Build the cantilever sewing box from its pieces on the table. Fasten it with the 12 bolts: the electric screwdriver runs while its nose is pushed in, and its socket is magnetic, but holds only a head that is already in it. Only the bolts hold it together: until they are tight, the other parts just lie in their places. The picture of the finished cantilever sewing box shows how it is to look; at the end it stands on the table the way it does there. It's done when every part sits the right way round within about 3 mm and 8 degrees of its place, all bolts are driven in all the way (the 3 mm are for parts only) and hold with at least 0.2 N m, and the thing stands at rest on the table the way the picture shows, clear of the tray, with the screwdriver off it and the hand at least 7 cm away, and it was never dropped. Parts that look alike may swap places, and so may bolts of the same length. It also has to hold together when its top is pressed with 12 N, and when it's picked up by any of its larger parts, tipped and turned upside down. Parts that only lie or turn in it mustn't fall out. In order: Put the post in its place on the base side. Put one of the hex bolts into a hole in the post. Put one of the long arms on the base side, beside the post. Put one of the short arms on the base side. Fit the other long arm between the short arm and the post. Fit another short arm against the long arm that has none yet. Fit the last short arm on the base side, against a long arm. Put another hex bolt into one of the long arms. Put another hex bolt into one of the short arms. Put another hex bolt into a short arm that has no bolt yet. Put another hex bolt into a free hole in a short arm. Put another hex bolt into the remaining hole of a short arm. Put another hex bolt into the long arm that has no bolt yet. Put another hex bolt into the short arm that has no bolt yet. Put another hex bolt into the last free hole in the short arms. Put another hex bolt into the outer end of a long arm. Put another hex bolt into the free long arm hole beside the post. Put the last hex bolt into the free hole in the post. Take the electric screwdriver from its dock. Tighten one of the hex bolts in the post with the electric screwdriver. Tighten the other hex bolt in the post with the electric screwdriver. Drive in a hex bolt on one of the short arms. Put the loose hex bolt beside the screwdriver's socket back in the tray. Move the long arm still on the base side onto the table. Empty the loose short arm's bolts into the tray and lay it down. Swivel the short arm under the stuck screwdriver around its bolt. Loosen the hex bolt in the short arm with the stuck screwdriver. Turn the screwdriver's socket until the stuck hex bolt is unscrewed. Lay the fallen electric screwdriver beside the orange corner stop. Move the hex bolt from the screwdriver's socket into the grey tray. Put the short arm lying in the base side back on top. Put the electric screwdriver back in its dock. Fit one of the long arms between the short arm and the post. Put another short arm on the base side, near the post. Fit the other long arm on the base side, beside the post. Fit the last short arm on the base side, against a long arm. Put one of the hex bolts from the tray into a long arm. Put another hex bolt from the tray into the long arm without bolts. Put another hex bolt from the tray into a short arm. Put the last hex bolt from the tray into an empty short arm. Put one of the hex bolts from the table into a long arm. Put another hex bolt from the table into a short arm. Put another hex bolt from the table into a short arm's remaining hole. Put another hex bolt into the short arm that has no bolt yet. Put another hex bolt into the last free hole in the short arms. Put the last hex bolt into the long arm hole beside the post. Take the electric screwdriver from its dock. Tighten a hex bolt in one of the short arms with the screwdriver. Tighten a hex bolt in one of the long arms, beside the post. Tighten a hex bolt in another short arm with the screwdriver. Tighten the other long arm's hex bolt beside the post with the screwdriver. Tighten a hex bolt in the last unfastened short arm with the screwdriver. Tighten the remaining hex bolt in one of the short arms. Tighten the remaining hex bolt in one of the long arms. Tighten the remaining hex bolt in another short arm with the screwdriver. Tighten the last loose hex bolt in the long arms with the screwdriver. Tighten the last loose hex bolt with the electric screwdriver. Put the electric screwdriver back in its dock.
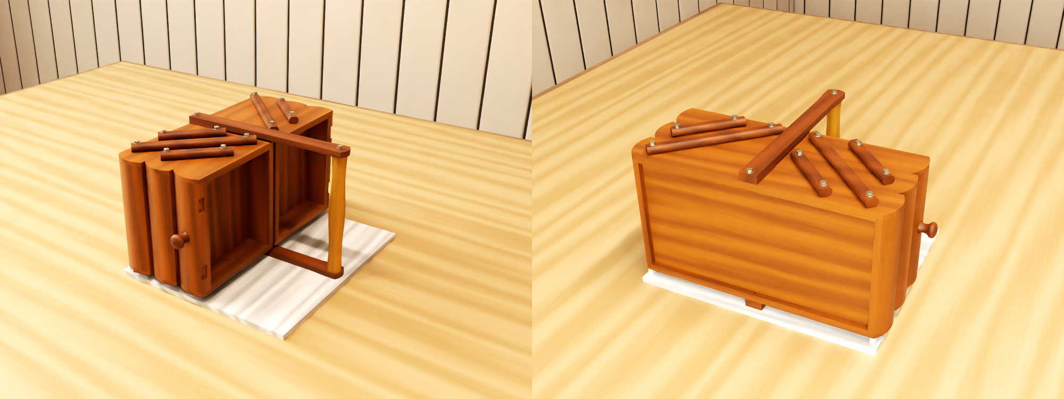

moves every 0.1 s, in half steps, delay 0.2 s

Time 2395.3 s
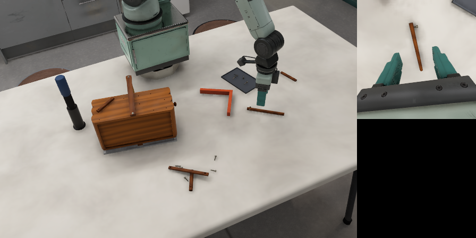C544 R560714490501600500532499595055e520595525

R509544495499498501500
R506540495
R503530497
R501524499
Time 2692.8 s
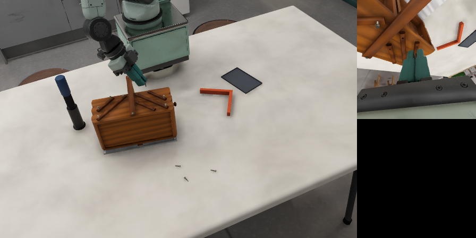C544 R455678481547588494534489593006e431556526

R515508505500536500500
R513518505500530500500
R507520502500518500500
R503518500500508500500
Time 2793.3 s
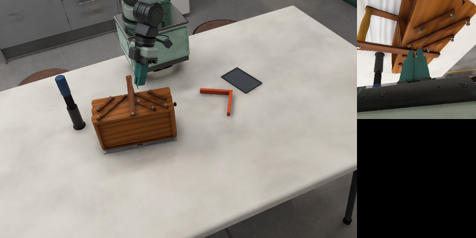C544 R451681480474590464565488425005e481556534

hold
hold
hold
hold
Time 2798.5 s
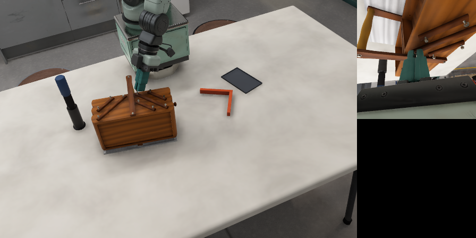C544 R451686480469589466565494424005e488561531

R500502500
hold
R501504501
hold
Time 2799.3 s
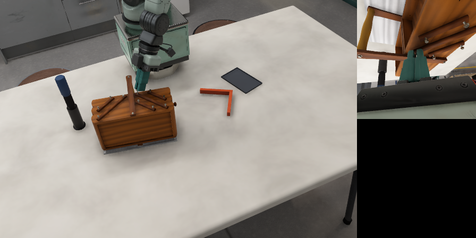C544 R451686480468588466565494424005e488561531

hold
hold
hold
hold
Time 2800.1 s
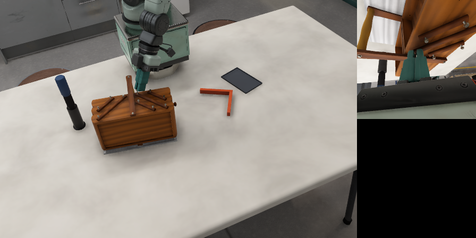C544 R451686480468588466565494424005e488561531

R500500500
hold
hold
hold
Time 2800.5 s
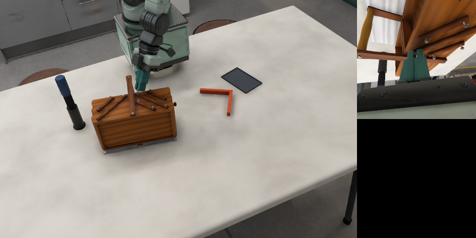C544 R451686480468588466565494424005e488561531

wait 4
R501502501
hold
hold
hold
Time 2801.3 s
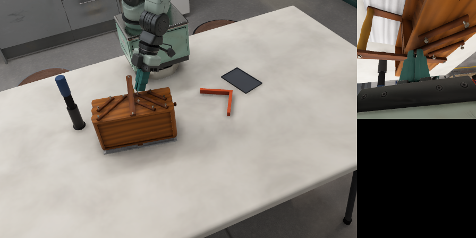C544 R451686480468588466565494424005e488561530

R501504501
hold
R500500500500500500500
hold
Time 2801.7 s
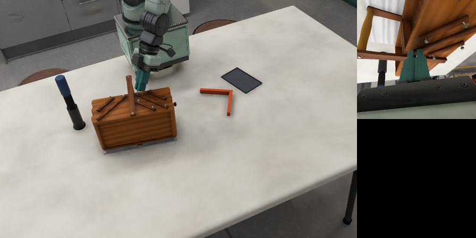C544 R451686480468588465565494424005e488561531

hold
hold
hold
hold
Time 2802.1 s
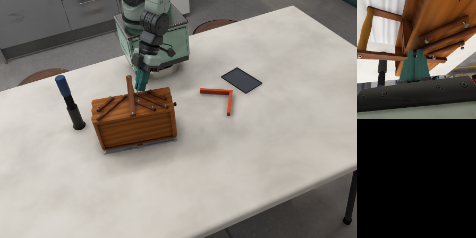C544 R451686480468588465565494424005e488561530

R500498500
R500496500
R500492500
R500488500
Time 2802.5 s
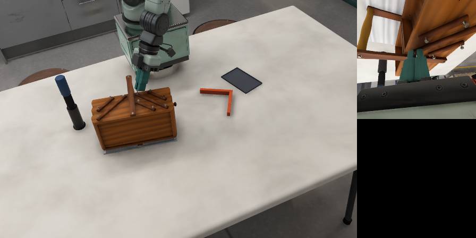C544 R451686480468588465565494424005e488561531

R500486500
R499486499
R499488499
hold
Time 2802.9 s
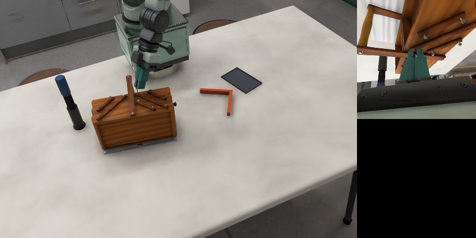C544 R451683480468588465565494425005e491560535

hold
hold
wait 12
R500504500
R500510500503500500500
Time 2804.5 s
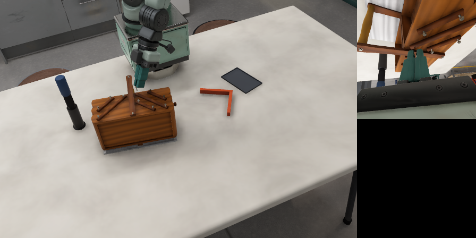C544 R451682480468588465565494424005e492561536

R500512503
R501510501
R500508500
R500508500
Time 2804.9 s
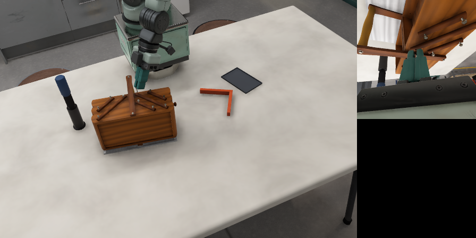C544 R451685480468589466565495424005e491561533

R500506500
R500504500
R500504500
R500504500
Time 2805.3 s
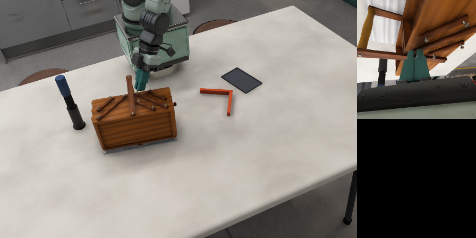C544 R451686480468589467565495424005e489561531

R500504500
R500504500
R500504500
R500506500
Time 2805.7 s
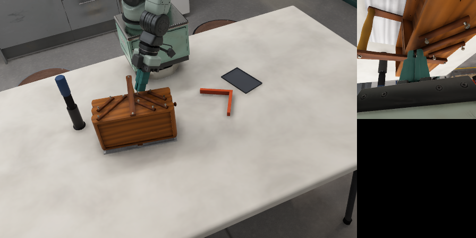C544 R451687480468589467565495424005e488562530

hold
R501504499
R501504499
R500504500
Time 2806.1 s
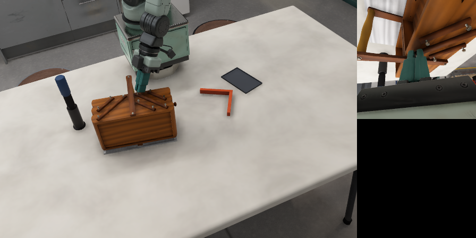C544 R451688480468589467565495424005e488562529

R500504500
R500504500
R500504500
R500500500
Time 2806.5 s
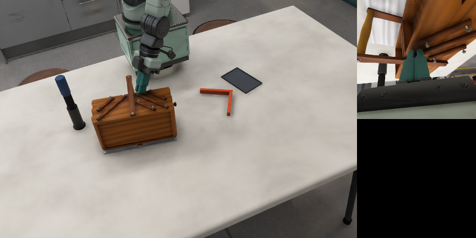C544 R451689480468588466565495424005e487562528

hold
hold
hold
hold
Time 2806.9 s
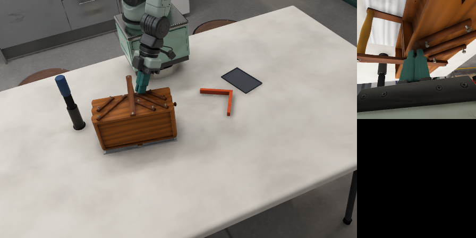C544 R451689480468589466565495424005e487562528

hold
hold
R500502503502500496500
hold
R500502503503500497500
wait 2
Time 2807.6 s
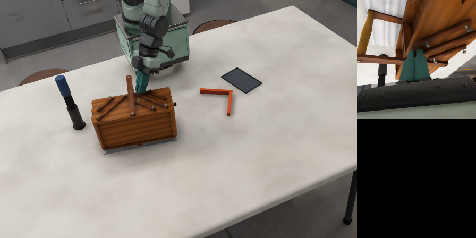C544 R451689480470590467565494424005e485561527

hold
hold
hold
hold
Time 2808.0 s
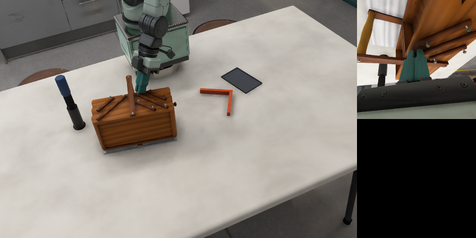C544 R451689480470590467565495424005e485561528

hold
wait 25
R500500500500500500514
R500500500500500500508
hold
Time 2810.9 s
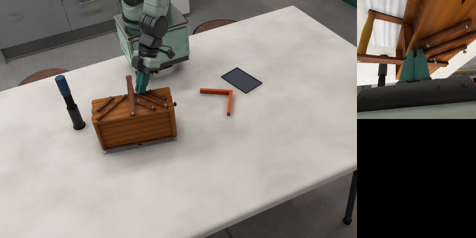C544 R451689480470590467565495424005e485561528

hold
hold
hold
R500494500
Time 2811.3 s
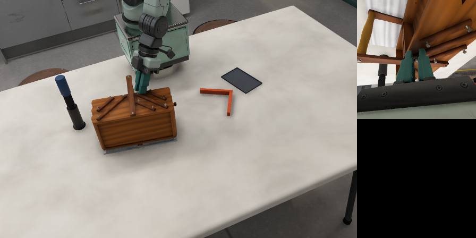C544 R451689480470590468565495424013e485561528

R501478499
R507464493504488496500
R518460484512468492500
R523468475517452489540
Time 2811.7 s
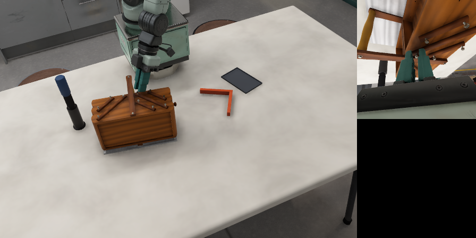C544 R452684479472590468568495427013e488560533

R526476473522442488540
R526486473523440489540
R526496475524442491540
R525504477524442494540
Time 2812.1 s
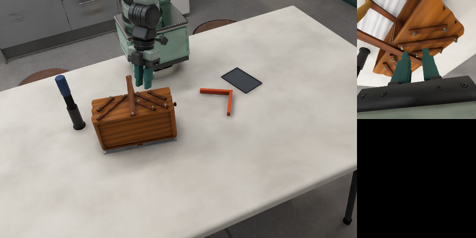C544 R458679474492596475591497459039e478556533

R522510477524442497540
R519514479521448499500
R515514484518458502500
R510514488513470502500
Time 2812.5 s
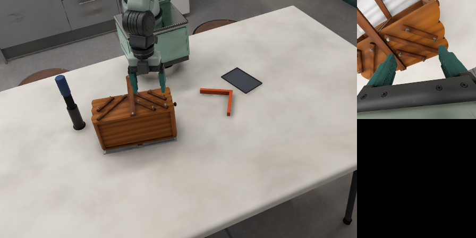C544 R463681469501600492600499501094e476559524

R507514493507482502500
R503512497504490502500
R501506499
hold
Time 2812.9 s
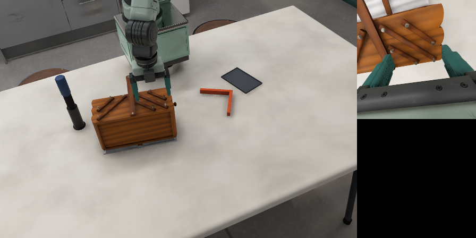C544 R464684467501600499598500517094e477563520

hold
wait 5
R496498498
R483494494
R465488489
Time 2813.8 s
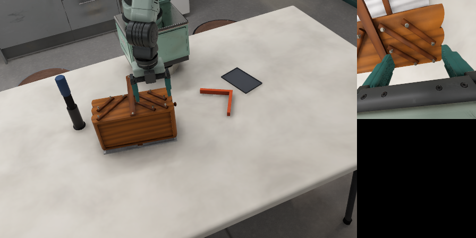C544 R464684467501600499598500517094e477563519

R445482485e479498492
R431482485
R421488486
R413496489
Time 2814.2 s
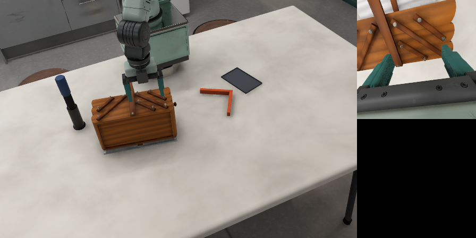C544 R455681465501600499598500517094e472563518

R417506493
R429512495
R442514494
R458514493500500500500
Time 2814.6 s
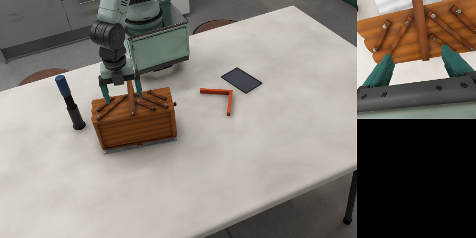C544 R437681462501600499598499517094e463564513

R472510493
R480506497
hold
hold
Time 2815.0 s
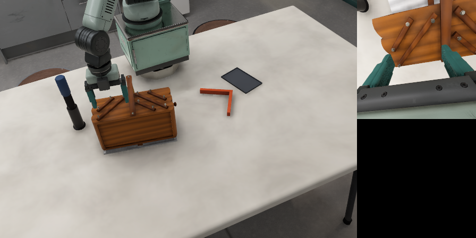C544 R429683461501600499598499517094e459566509

R500500500
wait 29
R499494501
R491482505
R477470511500500500461
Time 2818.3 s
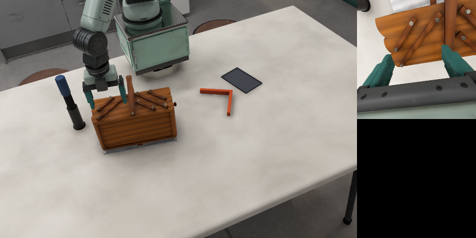C544 R428683461501600499598499517094e459566510

R455460523
R438454533e476476528
R425450537
R422450540
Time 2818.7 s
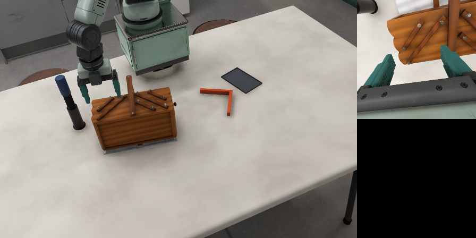C544 R421676464501600499598499517076e455562515

R419454540
R418460541
R421474541
R425486540
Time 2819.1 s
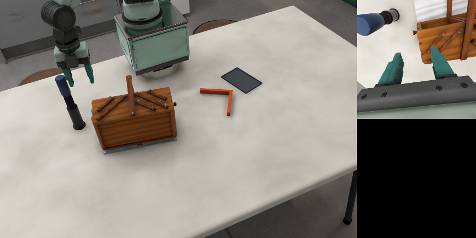C544 R403665473501600499598499517055e447557521

R437496535
R451504527
R471510516
R486508508
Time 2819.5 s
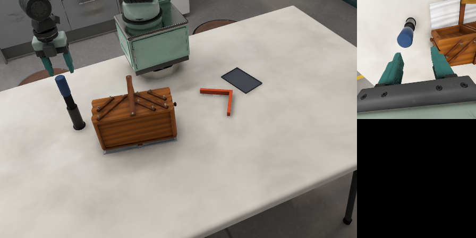C544 R388663481501600499598499517055e440557522

R494504503
R499502501
hold
hold
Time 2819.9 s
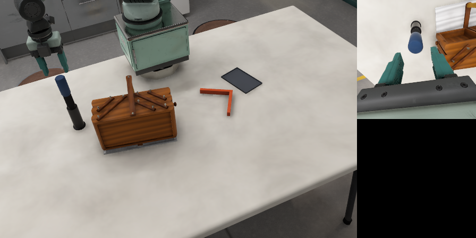C544 R385664482501600499598499517055e438558522

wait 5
R500502500
R500514503
R498530504
R498548504
R500560503
